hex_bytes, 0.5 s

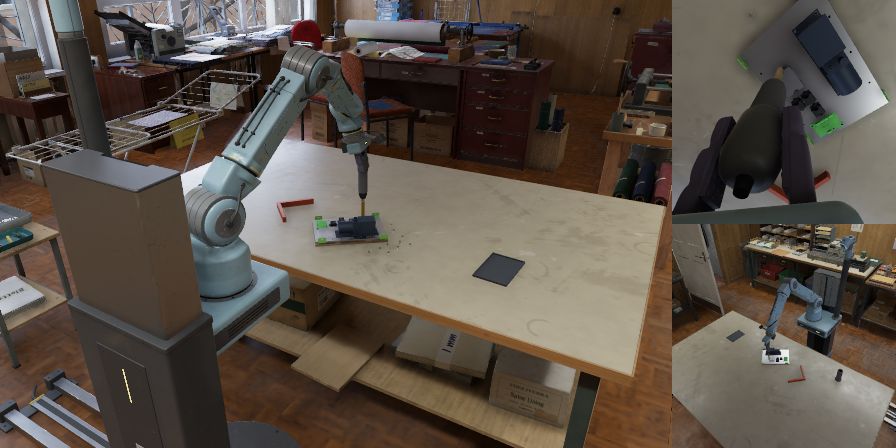R 67 574 1552, 24 97 -9, -36 0 -93, 34. Base. Camera 1543, -1 44 90, 100 2 0

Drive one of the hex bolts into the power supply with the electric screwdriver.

7FD804809800800800BA2800800800
